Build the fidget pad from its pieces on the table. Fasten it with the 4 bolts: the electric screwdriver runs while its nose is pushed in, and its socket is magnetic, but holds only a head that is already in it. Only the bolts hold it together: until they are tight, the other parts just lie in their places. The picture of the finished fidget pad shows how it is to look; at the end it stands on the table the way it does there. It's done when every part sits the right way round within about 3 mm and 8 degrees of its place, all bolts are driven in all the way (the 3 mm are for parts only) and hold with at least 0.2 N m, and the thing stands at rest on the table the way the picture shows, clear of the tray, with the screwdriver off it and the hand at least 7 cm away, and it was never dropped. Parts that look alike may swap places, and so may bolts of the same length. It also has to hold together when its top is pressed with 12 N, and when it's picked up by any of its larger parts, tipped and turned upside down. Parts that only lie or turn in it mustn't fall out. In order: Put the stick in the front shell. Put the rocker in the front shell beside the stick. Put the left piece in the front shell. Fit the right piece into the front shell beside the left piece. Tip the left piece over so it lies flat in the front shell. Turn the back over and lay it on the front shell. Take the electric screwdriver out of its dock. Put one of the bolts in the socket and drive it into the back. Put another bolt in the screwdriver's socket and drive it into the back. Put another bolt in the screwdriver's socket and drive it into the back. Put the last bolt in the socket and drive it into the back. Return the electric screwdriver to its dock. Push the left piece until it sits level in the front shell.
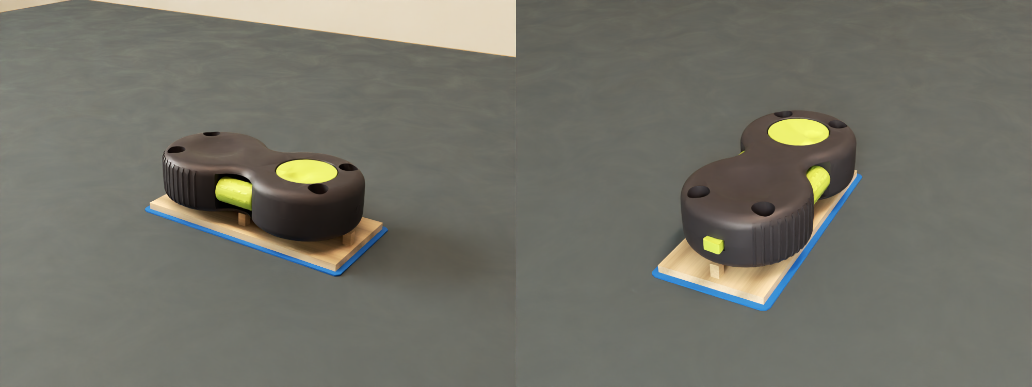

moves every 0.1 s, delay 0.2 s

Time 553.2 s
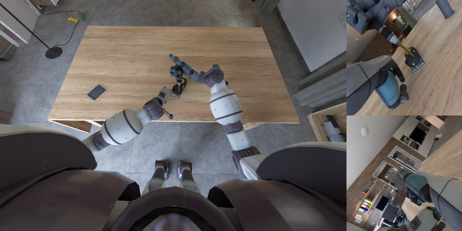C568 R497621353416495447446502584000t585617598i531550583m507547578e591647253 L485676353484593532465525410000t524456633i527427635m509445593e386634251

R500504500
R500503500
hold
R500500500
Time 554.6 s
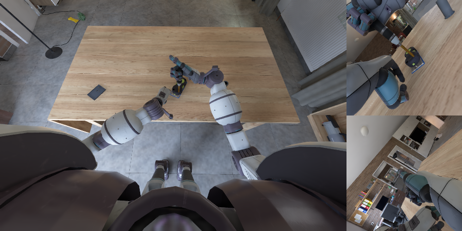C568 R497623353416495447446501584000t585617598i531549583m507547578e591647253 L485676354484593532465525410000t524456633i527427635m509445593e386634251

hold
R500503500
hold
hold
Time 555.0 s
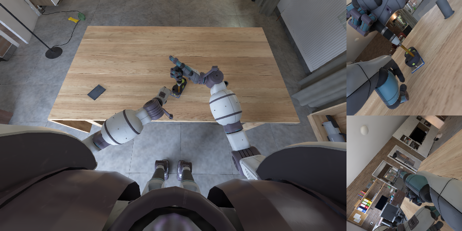C568 R496624353416496447446501584000t585617598i531549583m507547578e591647253 L485676353484593532465525410000t524456633i527427635m509445593e386634251

R501502501
R501503501
hold
hold
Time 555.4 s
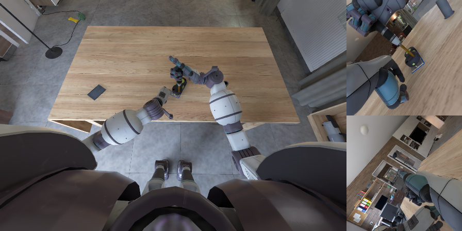C568 R497624353416496446446501584000t585617598i531549583m507547578e591647253 L485676354484593532465525410000t524456633i527427635m509445593e386634251

R500503500m500502495
hold
hold
R501503501
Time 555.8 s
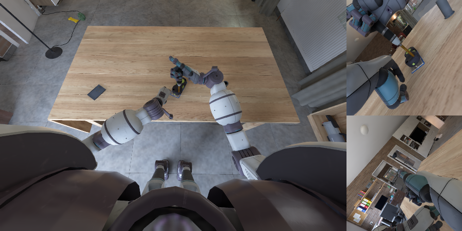C568 R496625353416496446446501584000t585617598i531549583m507547577e591647253 L485676354484593532465525410000t524456633i527427635m509445593e386634251

hold
hold
R500503500
hold
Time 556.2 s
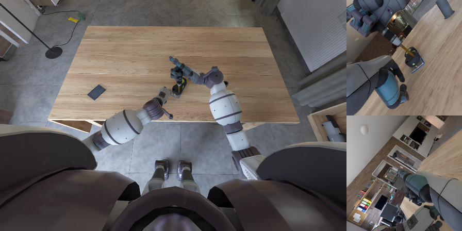C568 R497625353416496446446501584000t585617598i531549583m507547577e591647253 L485676354484593532465525410000t524456633i527427635m509445593e386634251

hold
R501503501
hold
hold
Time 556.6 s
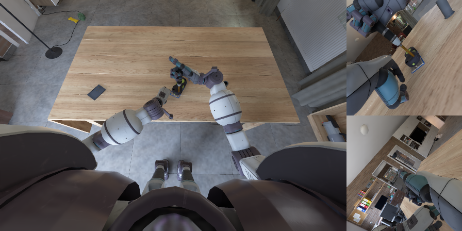C568 R496625353416497446446501584000t585617598i531549583m507547577e591647253 L485676354484593532465525410000t524456633i527427635m509445593e386634251

hold
R500504500
hold
hold
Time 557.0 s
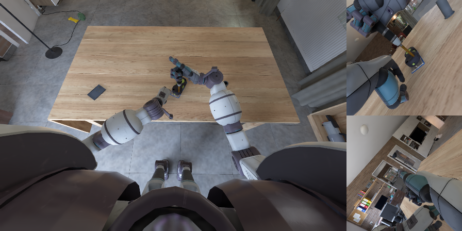C568 R497625353416496446446501584000t585617598i531549583m507547577e591647253 L485676354484593532465525410000t524456633i527427635m509445593e386634251

R501502501
R501503501
hold
hold
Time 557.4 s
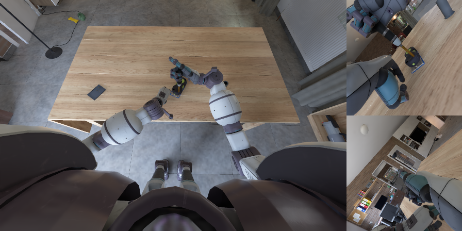C568 R496625353416497446446501584000t585617598i531549583m507547577e591647253 L485676354484593532465525410000t524456633i527427635m509445593e386634251

hold
hold
R501504501
hold
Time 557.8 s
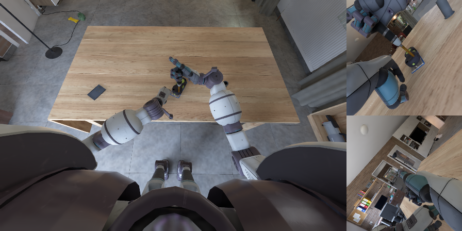C568 R496625353416497446446501584000t585617598i531549583m507547577e591647253 L485676354484593532465525410000t524456633i527427635m509445593e386634251

R500503500
R500503500i501501496m501502495
hold
hold
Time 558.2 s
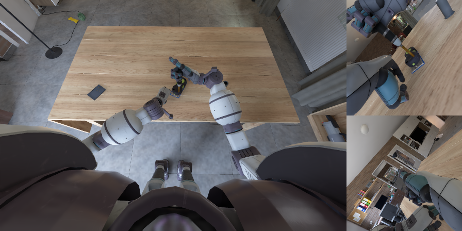C568 R496626353416497446446501584000t586616598i531548582m507546576e591647253 L485676354484593532465525410000t524456633i527427635m509445593e386634251

hold
R501504500i500501496
hold
hold
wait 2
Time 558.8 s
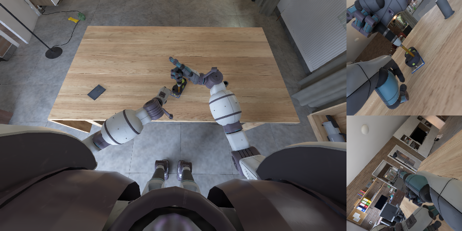C568 R497626353416497446446500584000t586616598i532548581m507546575e591647253 L485676354484593532465525410000t524456633i527427635m509445593e386634251

hold
hold
Re494503497
hold
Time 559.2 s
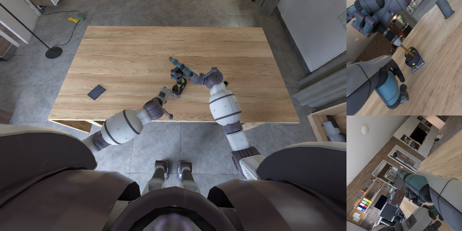C568 R497626353416497446446500584000t586616598i532548581m507546575e591647253 L485676354484593532465525410000t524456633i527427635m509445593e386634251

hold
hold
hold
hold
hold
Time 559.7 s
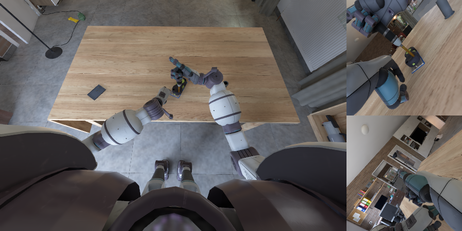C568 R497626353416497446446500584000t586616598i532548581m507546575e590647253 L485676353484593532465525410000t524456633i527427635m509445593e386634251

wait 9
R500501500
R500493500
R500488499
R500491499
R500495499
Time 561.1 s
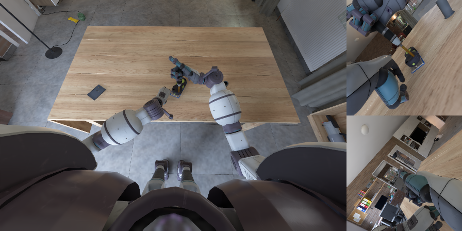C568 R496624353416496446446501584000t586616598i532548581m507546575e590647253 L485676353484593532465525410000t524456633i527427635m509445593e386634251

Rm500502495
hold
R500500500
hold
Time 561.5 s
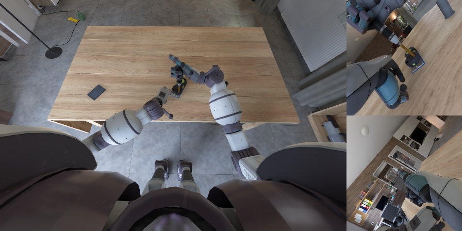C568 R496622352416495446446501584000t586616598i532548581m507545575e590647253 L485676353484593532465525410000t524456633i527427635m509445593e386634251

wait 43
R500498500 L497499501
R500495499 L493498502500499499500
R500488499 L483496503499497499500
R500478500 L472493503498495498500
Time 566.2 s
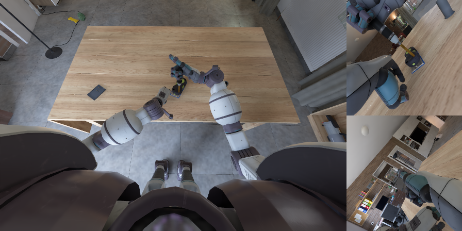C568 R496622353416495446446501584000t586616598i532548581m507545574e590647253 L484676353484593532465525410000t524456633i527427635m509445593e385634251

R496467503 L460490505498493498500
R489460506 L452490505498491497500e470478493
R480459509 L448490506497491497500
R472461513500500500500 L447491507497491497500
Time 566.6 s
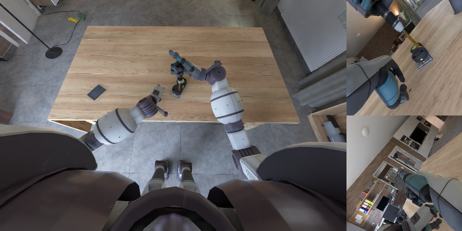C568 R496614353416495447446502584000t586616598i532548581m507545574e591646255 L474673355484594530471524407000t524456633i527427635m509445593e379630249

R467465517 L448494507497491497500
R463467519 L449497507497490497500
R464470519 L449497508497490497500e474473493
R467474517e483491530 L447496509498490497500
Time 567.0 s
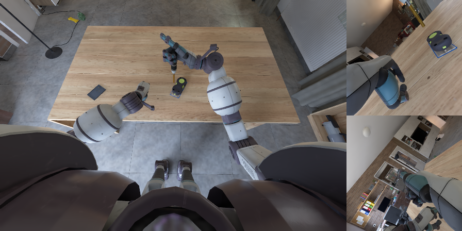C568 R486598358416494446446502584000t586616598i532548581m507545574e587644267 L453670357485596524485522404000t524456633i527427635m509445593e367620245

R475480513500501500500e496490525 L445496509498491497500
R483488508e505491518 L446499506497491497500
R492493504e508493510 L447498506497491497500
L447498506497490497500
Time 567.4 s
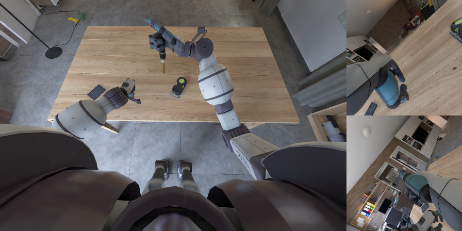C568 R472587365416494446446502584000t586616598i532548581m507545574e581640280 L431669360487597518499518402000t524456633i527427635m509445593e356608242

L446500506497490497500
L444502505498490497500
L445504505498491497500e483471495
L447505505497491497500
